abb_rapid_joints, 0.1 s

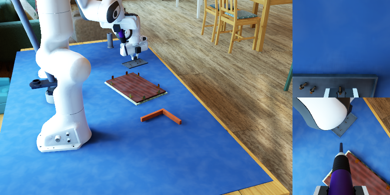R joints 32 1 24 136 6 16 -9, 390 124 284, 23 40 -88, 87 -50 0, 32. L joints 2 24 -2 143 2 14 108, 522 360 29, 0 0 -100, 94 33 0, 9. Camera 60 -1442 758, 25 84 -49, 96 -29 -2
T_ROB_R: MoveAbsJ [31.8,0.9,24.1,135.7,5.6,15.7,-9.4], vmax, fine, tool0;
T_ROB_R: g_MoveTo 31.7;
T_ROB_L: MoveAbsJ [2.1,23.7,-1.6,142.6,2.4,13.9,108.0], vmax, fine, tool0;
T_ROB_L: g_MoveTo 9.3;

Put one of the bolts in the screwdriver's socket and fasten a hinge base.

T_ROB_R: MoveAbsJ [31.8,0.8,24.1,135.7,5.8,15.6,-9.5], vmax, fine, tool0;
T_ROB_R: g_MoveTo 0.4;
T_ROB_L: MoveAbsJ [3.7,24.5,-2.8,142.6,4.5,13.2,106.5], vmax, fine, tool0;
T_ROB_L: g_MoveTo 9.7;
